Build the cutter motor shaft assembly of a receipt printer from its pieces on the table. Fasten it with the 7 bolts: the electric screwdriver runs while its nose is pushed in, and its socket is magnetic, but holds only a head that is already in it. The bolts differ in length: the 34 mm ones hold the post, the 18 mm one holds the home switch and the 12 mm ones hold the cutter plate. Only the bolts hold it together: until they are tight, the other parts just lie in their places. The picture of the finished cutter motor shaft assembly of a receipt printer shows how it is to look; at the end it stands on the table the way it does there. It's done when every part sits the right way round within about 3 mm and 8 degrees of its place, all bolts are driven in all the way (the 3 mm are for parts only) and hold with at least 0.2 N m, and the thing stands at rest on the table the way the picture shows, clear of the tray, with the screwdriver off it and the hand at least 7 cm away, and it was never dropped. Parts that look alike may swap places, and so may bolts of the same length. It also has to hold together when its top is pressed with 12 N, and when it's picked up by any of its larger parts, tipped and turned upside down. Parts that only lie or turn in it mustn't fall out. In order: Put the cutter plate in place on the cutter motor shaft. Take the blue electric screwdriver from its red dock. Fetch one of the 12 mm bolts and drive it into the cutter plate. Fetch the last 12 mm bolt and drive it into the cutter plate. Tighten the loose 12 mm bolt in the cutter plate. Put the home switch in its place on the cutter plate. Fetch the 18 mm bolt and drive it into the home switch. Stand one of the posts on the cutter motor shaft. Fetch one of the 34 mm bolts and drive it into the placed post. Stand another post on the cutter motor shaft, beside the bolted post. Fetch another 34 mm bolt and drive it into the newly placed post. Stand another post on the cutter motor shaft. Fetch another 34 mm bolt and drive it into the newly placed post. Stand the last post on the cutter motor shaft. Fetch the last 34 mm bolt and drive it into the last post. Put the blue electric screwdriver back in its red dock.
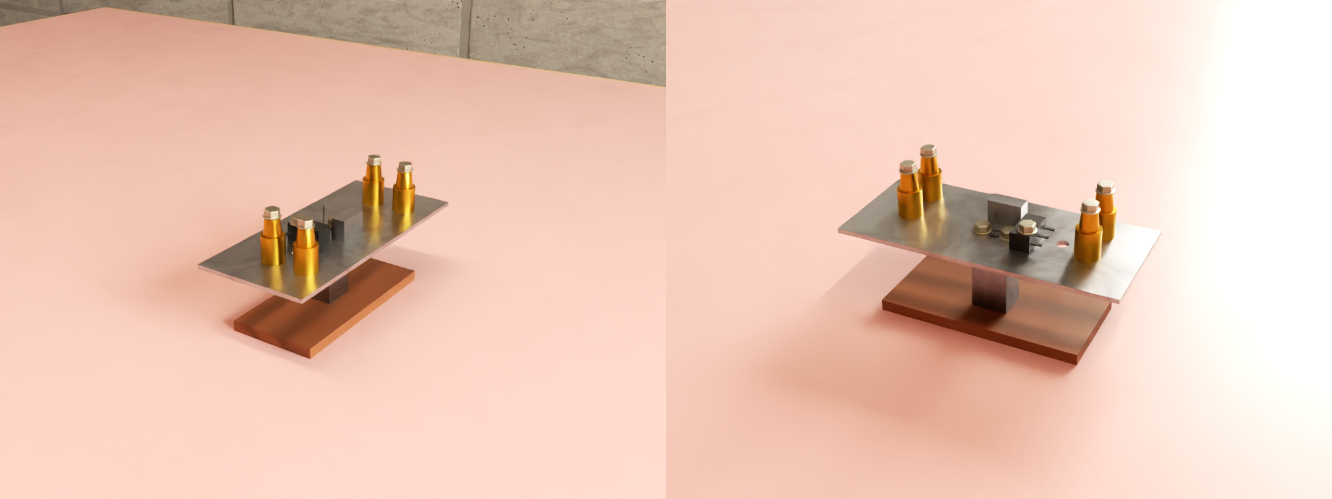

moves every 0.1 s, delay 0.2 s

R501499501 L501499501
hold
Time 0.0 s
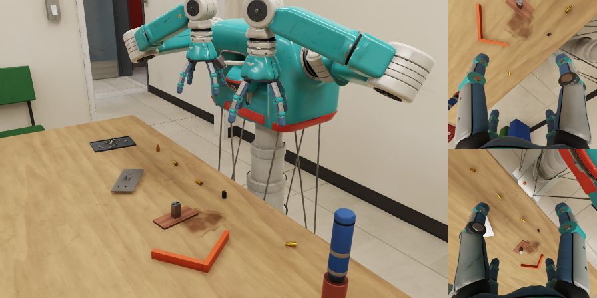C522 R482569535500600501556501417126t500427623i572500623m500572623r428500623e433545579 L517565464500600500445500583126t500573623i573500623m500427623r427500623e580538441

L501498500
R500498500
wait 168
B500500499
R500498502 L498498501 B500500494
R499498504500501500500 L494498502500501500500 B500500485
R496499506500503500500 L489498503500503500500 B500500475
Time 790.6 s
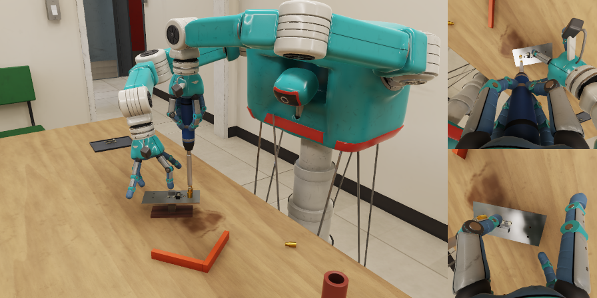C522 R454619482519597487419523554086t500450623i590500614m500550623r404500608e445560561 L475579484500600500420500440019t500514621i517500622m500482622r484500622e532519438

hold
hold
hold
hold
hold
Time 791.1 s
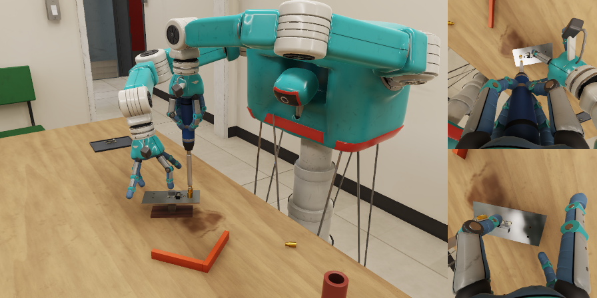C522 R454619482519597487419523554086t500450623i590500614m500550623r404500608e445560561 L475579484500600500420500440019t500514621i517500622m500482622r484500622e532519438

hold
hold
hold
hold
hold
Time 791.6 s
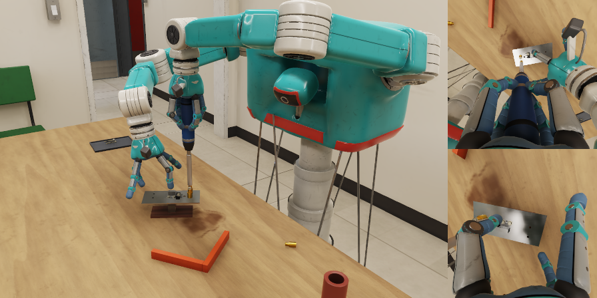C522 R454619482519597487419523554086t500450623i590500614m500550623r404500608e445560561 L475579484500600500420500440019t500514621i517500622m500482622r484500622e532519438

hold
hold
hold
hold
hold
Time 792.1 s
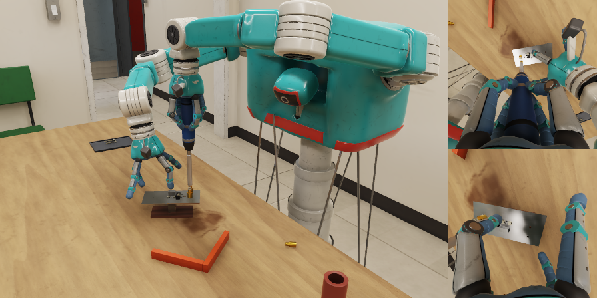C522 R454619482519597487419523554086t500450623i590500614m500550623r404500608e445560561 L475579484500600500420500440019t500514621i517500622m500482622r484500622e532519438

hold
hold
hold
hold
hold
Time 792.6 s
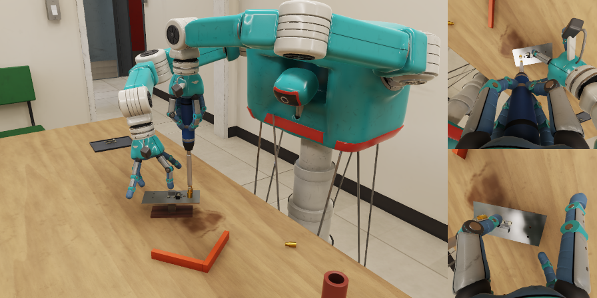C522 R454619482519597487419523554086t500450623i590500614m500550623r404500608e445560561 L475579484500600500420500440019t500514621i517500622m500482622r484500622e532519438

hold
hold
hold
hold
hold
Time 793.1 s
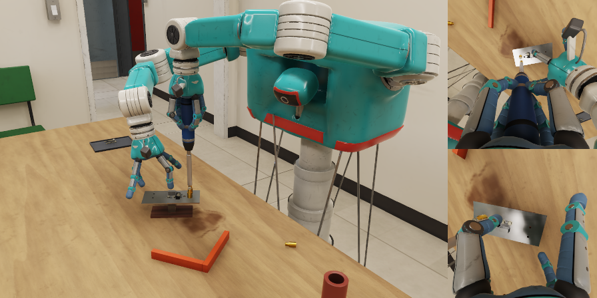C522 R454619482519597487419523554086t500450623i590500614m500550623r404500608e445560561 L475579484500600500420500440019t500514621i517500622m500482622r484500622e532519438

hold
hold
hold
hold
hold
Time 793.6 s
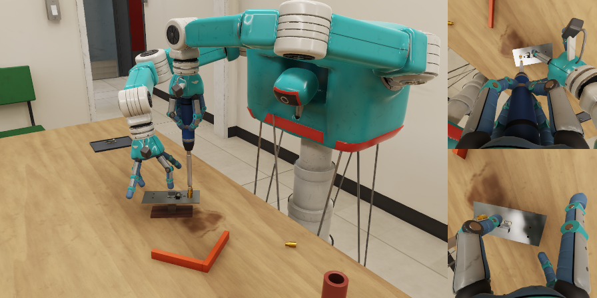C522 R454619482519597487419523554086t500450623i590500614m500550623r404500608e445560561 L475579484500600500420500440019t500514621i517500622m500482622r484500622e532519438

hold
hold
hold
hold
hold
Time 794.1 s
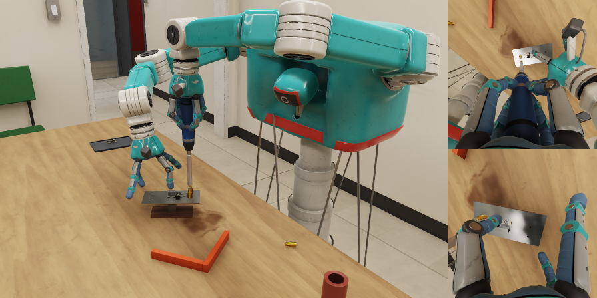C522 R454619482519597487419523554086t500450623i590500614m500550623r404500608e445560561 L475579484500600500420500440019t500514621i517500622m500482622r484500622e532519438

hold
hold
hold
hold
hold
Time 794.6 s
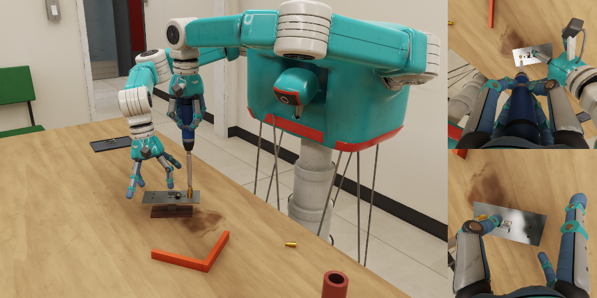C522 R454619482519597487419523554086t500450623i590500614m500550623r404500608e445560561 L475579484500600500420500440019t500514621i517500622m500482622r484500622e532519438

hold
hold
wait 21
R501497501
R500490502
R500484503
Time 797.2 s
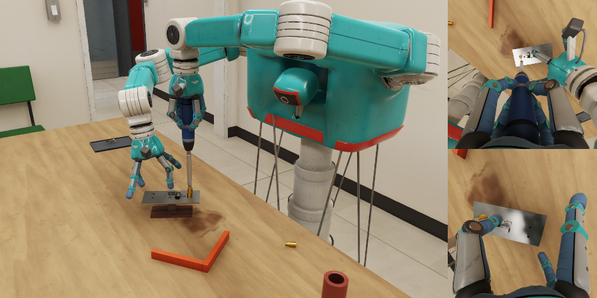C522 R454619482519597487419523554086t500450623i590500614m500550623r404500608e445560561 L475579484500600500420500440019t500514621i517500622m500482622r484500622e532519438

R500493511500499500500
R499507520500498500500
R499513517500498500500
R500512508
R501506502
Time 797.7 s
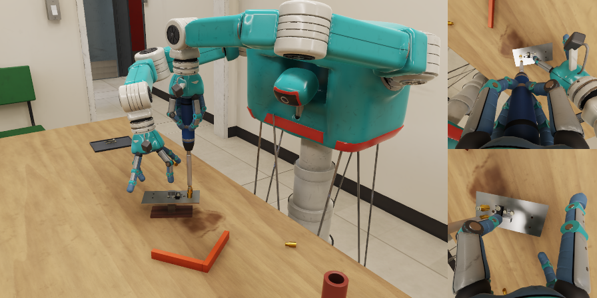C522 R453618488519597487418523553086t500450623i590500614m500550623r404500608e443559565 L475579484500600500420500440019t500514621i517500622m500482622r484500622e532519438

R501502501
hold
hold
R501498500
hold
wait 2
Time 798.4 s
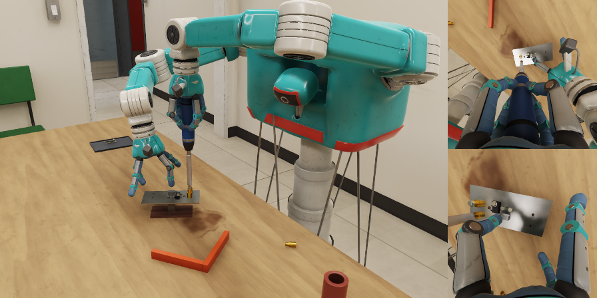C522 R453621488520597488418523552086t500450623i590500614m500550623r404500608e443561567 L475579484500600500420500440019t500514621i517500622m500482622r484500622e532519438

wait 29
R500503500500499500500 L501497501
R500507500
R500508500 L501497501
R501506500 L502498501
R501505500
R501503500
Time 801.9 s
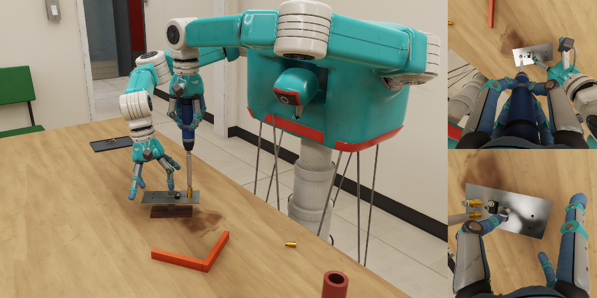C522 R453624488520597488418523552086t500450623i590500614m500550623r404500608e444562566 L475579484500600500420500440019t500514621i517500622m500482622r484500622e532519438

hold
Rt500501501
hold
R501502501
hold
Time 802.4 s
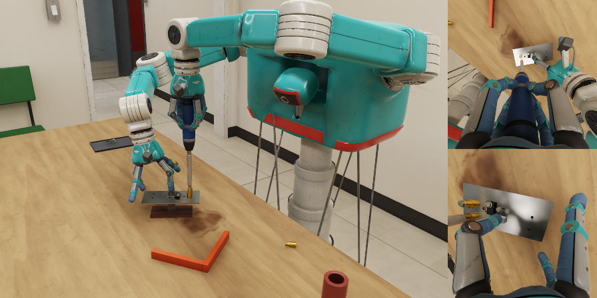C522 R453625488521597487418524551086t500450623i590500614m500550623r404500608e444563566 L476580484499600500420500440019t500514621i517500622m500482622r484500622e532519438

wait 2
R501502500501500501500t500502501
hold
Rt500502500 L501497501
Rt500502500 L501495501
L500493501
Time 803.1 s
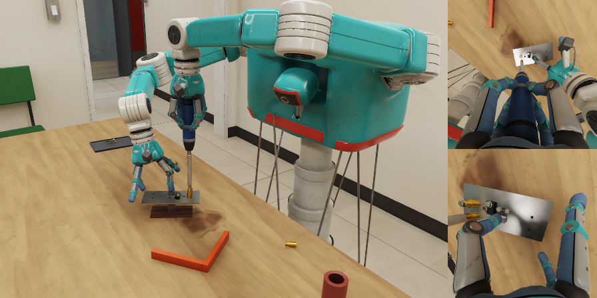C522 R453625488521597487418525551086t500450623i590500614m500550623r404500608e444563566 L476580484499600500420500440019t500514621i517500622m500482622r484500622e532519438

R501502501 L500491501
L501491500
L501491500
L500491500
L500492500
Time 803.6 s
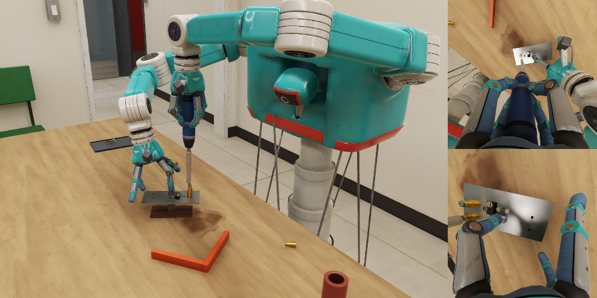C522 R453625488521597487418525551086t500450623i590500614m500550623r404500608e444563566 L476578484499600500420499440019t500514620i517500622m500482622r484500622e532518438

L501493500
Rt500503500 L501493500
L501494500
L500495500
R501502501
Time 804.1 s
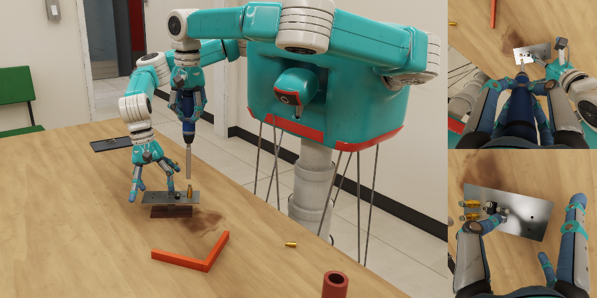C522 R453625488521597487418525551086t500450623i590500614m500550623r404500608e444563566 L476575484499600500420499440019t500514620i517500622m500482622r484500622e533516438

Rt500503501
L501498501
hold
hold
hold
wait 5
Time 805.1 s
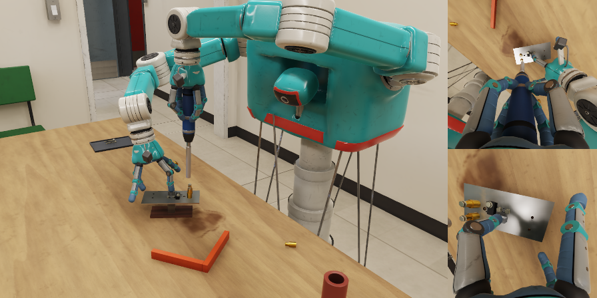C522 R453625488521597487418525551086t500450623i590500614m500550623r404500608e444563566 L476574484499600500420499440019t500514620i517500622m500482622r484500622e533516439

hold
Rt500503500
Lm500539466
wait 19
Rt500503501
hold
hold
hold
hold
Rt500503500
Lm500539465
hold
hold
hold
hold
Lt500474481
hold
hold
hold
hold
hold
hold
R501500501
R500496501
R500490501
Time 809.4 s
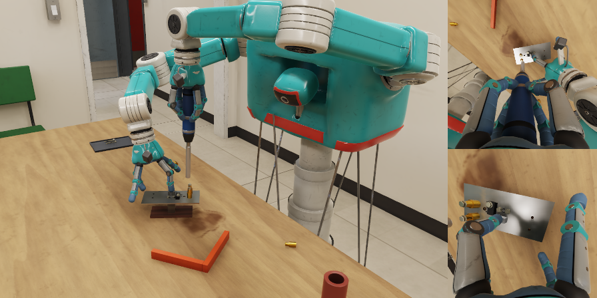C522 R453625488521597487418525551086t500450623i590500614m500550623r404500608e444563566 L476574484499600500420499440019t500514620i517500622m500482622r484500622e533516439

R501483501
R501480502t500499500 L506497500
R500481504t500498500 L513498500500500499500
R497482514502500502500t500497500e494485511 L523502499501500499500
R494481527503500504500 L530507498501500498500
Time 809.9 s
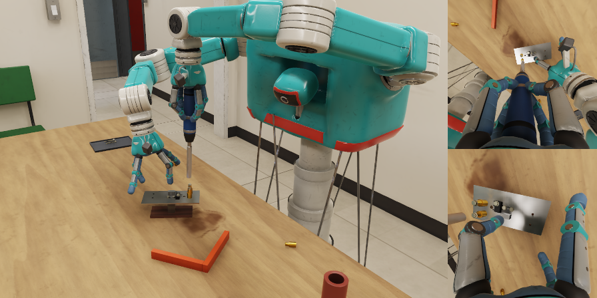C522 R453618488520597488418524551084t500453624i590500614m500550623r404500608e443560567 L477574484499600500420499440019t500514620i517500622m500482622r484500622e533516438

R490482536504500506500 L530518498
R488484542504500507500 L525529499500500499500
R487488543504500507500 L516531500
R488490543504500506500 L507527500500500499500
R490492538504500505500 L502520501
